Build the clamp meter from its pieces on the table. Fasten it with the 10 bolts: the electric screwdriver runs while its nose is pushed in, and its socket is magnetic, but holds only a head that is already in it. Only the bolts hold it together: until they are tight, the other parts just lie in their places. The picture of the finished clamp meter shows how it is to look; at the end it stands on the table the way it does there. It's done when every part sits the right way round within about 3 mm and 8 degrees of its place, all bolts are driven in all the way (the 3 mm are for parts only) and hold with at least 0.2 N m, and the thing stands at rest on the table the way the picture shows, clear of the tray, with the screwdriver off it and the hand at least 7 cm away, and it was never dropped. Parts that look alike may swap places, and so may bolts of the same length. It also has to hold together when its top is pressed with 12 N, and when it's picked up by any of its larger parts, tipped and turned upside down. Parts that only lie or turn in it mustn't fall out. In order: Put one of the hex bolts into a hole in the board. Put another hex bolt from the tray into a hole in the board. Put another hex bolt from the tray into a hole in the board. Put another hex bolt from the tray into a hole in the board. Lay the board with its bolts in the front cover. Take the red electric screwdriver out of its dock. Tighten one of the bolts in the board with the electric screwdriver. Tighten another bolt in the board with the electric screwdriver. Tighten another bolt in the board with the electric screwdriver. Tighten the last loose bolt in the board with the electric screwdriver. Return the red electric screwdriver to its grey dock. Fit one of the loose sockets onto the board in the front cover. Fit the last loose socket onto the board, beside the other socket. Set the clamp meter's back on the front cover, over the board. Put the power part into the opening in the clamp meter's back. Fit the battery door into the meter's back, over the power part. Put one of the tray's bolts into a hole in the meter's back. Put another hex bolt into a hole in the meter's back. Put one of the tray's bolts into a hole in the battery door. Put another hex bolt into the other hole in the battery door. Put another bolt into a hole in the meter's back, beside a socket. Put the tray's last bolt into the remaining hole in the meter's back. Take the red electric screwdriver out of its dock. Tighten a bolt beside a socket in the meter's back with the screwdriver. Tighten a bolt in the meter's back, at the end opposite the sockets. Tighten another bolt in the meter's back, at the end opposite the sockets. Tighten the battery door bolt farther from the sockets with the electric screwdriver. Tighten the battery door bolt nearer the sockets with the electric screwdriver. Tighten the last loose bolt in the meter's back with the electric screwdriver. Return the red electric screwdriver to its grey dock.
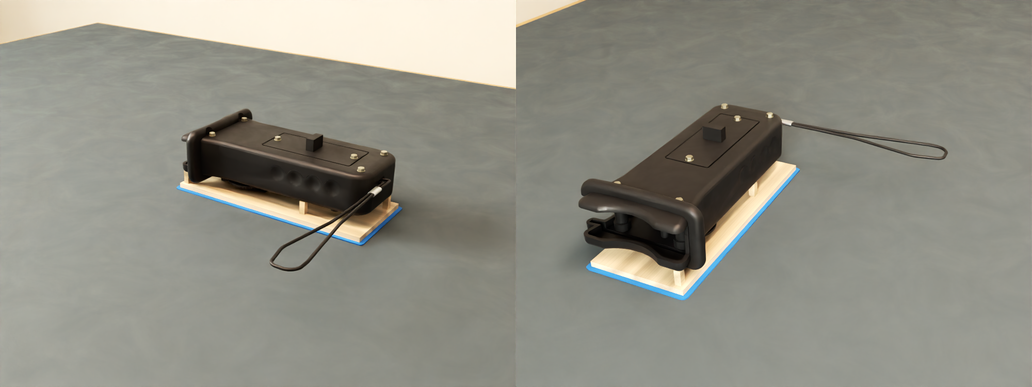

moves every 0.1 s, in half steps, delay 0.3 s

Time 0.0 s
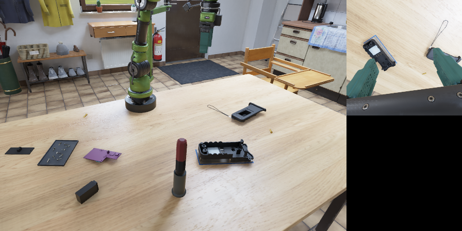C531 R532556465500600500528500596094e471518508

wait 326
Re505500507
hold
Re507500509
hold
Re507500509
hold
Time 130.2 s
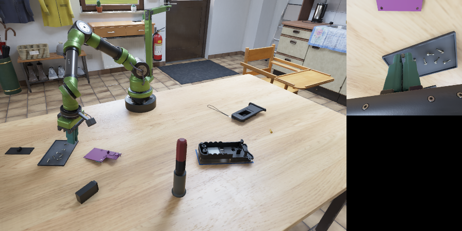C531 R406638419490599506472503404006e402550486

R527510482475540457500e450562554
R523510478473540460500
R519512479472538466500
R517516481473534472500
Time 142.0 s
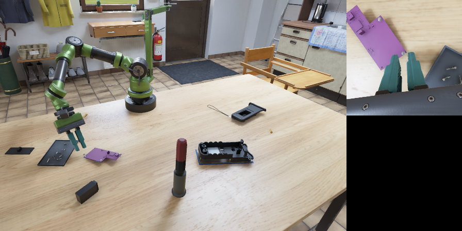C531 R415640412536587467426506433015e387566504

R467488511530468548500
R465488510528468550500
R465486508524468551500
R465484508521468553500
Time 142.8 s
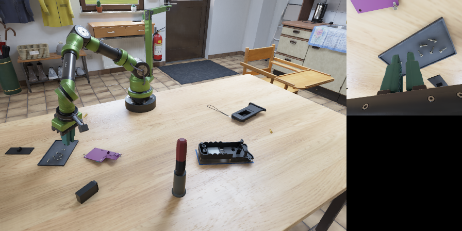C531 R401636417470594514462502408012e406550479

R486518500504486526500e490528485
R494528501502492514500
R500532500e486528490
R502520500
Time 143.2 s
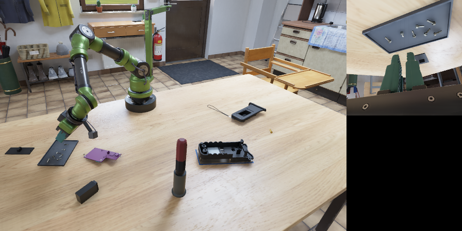C531 R394634418435575513482501402012e409552473

hold
hold
hold
hold
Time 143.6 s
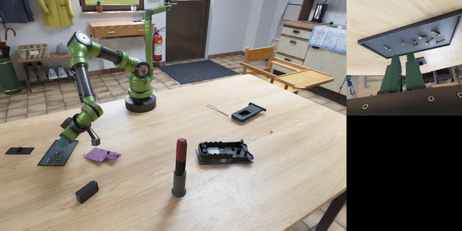C531 R394639418432572511484501401012e408555472

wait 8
R500504500
R500516500
R500526498500498500500
R500526498
R500522500
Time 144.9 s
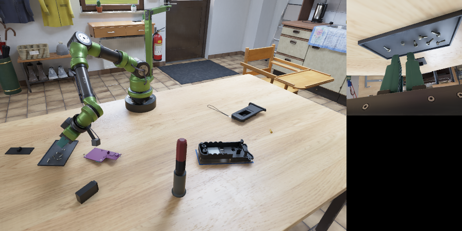C531 R394640418432572511484501401012e408556472

R500512500
hold
R500502500
R500502500500500500488
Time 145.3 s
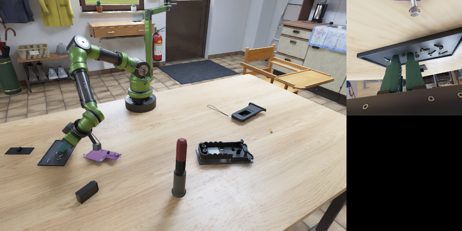C531 R394645418431572511485501401012e407559470

hold
hold
R500502500
hold
hold
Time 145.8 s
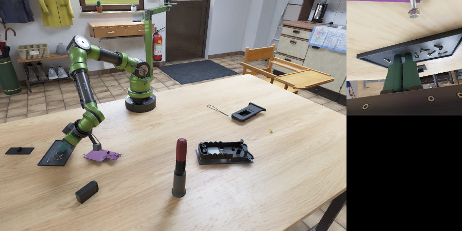C531 R394645418431572511485501401006e407559470

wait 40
R500496500
R500482502
R505472503501504492500
R513478506507512479500
R524488510511520466500
R535496515511528456500e485510508
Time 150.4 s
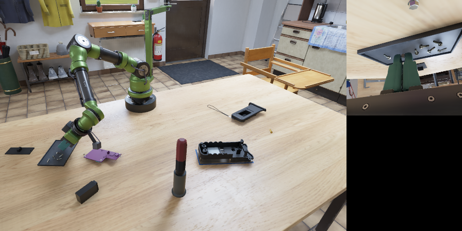C531 R394642418432573511485501401006e407558471

R539500518510534448500
R543502517504540447500
R547500515494544450500
R548498511485544454500
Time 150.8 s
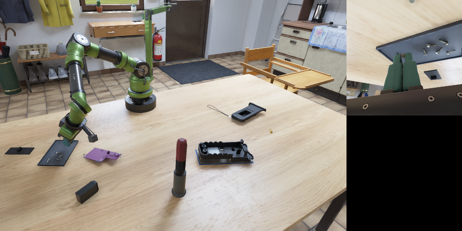C531 R400640420459587527470514406006e405557473

R544498507475544457500
R541498504466542461500
R538496500458540466500
R534494499453536471500
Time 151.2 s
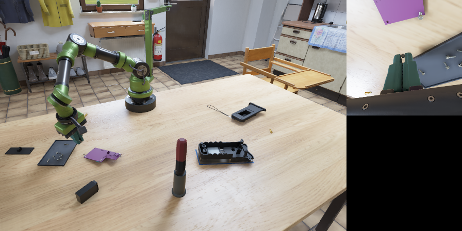C531 R410640423503597526448523418006e400559480

R530494497450532476500
R528494496448530478500
R524498496452524481500
R518508497464518487500
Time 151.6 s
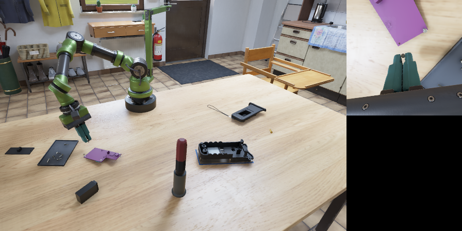C531 R419639423531594483428511432006e388562506

R512520498474512492500
R506528499
R502526500e497504494
hold
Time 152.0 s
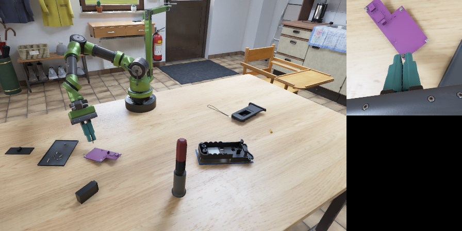C531 R423640422535581453419501441006e385569521

R500504500500500500500
hold
hold
hold
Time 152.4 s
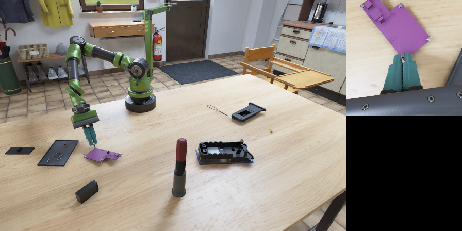C531 R424643422535580452419501441006e385570521

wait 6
R500502500
R498504500
R498504500
hold
hold
hold
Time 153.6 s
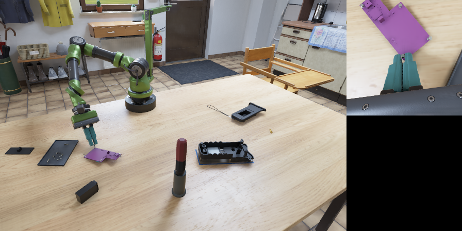C531 R423644422536580452419501441006e384570521

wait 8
R502500498
hold
hold
hold
hold
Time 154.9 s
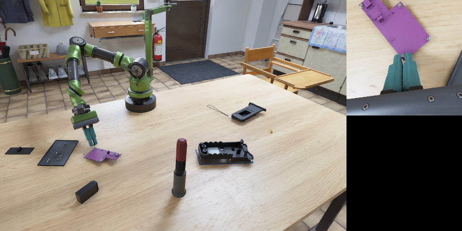C531 R424644422536580452419501441006e384571520

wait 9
R498504500
R498506500
hold
R500504500
R500506500
R500508500
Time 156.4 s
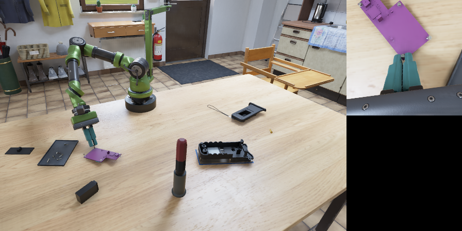C531 R423645422536580452419501441006e384571520

hold
hold
hold
hold
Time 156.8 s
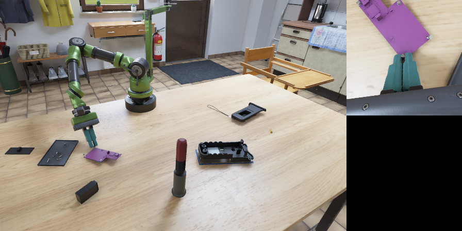C531 R423646422536580452419501441006e384571520

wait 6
R500502500500500500515
R500502500500500500505
hold
hold
hold
hold
hold
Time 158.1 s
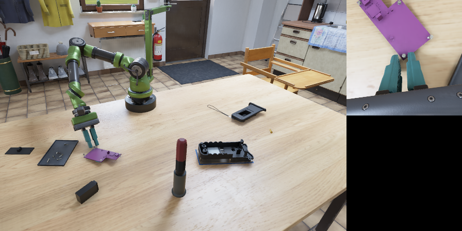C531 R423646422536580452419501442011e384572520

hold
hold
hold
hold
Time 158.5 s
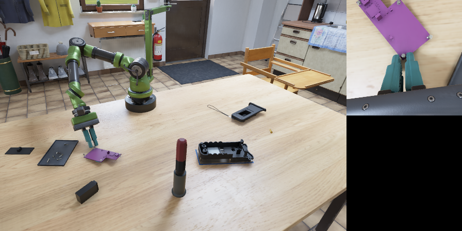C531 R423646422536580452419501441011e384572520

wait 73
R500500498
R498490500
R498476500498498502509
R498470500494490513500
R499474496490482524500
R501484494482474529500
R503490491477470532500
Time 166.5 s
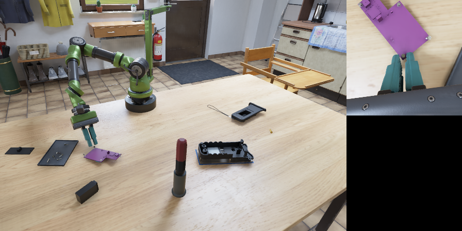C531 R423644422535580451419500441011e384570521

R505492491475468534500
R504492489473468535500
R502494488475468534500
R502494488475468534500e502494502
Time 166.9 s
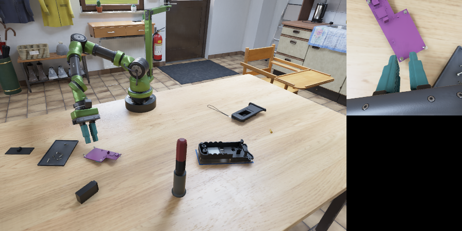C531 R423640421528580447434476429020e386567522

R504492487475468534500e506482497
R504492487477468534500
R504490487477468532500
R506490487477470532500e497512505
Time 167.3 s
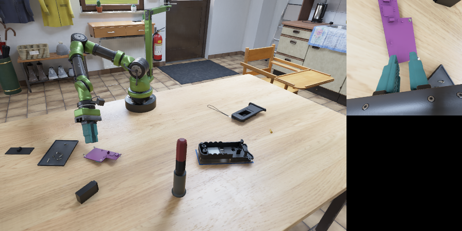C531 R424638418521575437463447424020e386566522

R506490485477470534500e500502498
R505492483477470534500
R505492483477470532500
R506492485479472532500
